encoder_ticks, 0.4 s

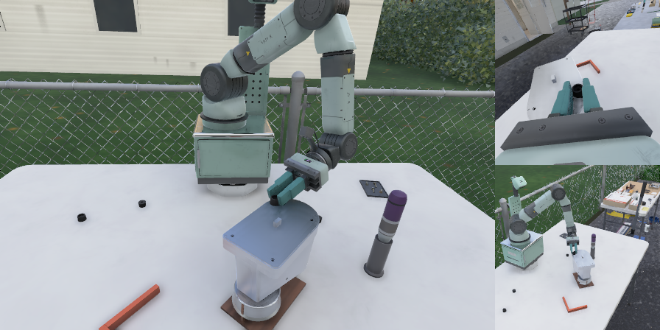R joints -46 49 -1 119 -76 73 -10, 405 84 210, 55 -78 -31, -82 -57 -3, 22. Camera 923 -43 551, -89 10 -45, 9 100 4
1521,2609,2036,3404,1187,2882,1935,22

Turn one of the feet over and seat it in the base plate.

1520,2613,2035,3402,1186,2883,1936,42
